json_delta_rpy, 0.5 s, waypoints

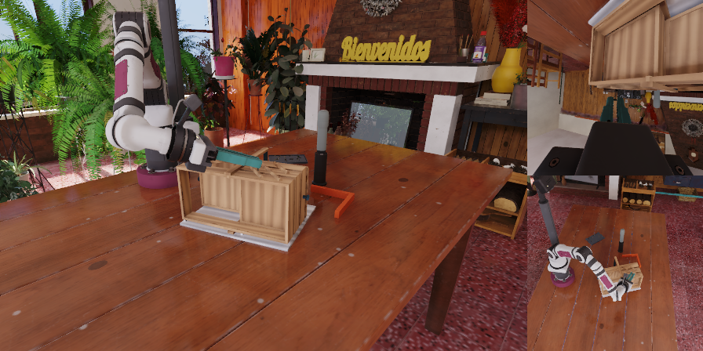R 495 -33 187, 34 87 -35, -92 38 4, 6. Camera 954 -446 395, -67 65 -36, 69 72 -1

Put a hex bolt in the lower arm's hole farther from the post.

{"arm": {"position": {"x": 3.1, "y": 3.5, "z": -10.5}, "rotation": {"roll": 0.3, "pitch": 0.3, "yaw": -0.4}, "grip": 0.00}}
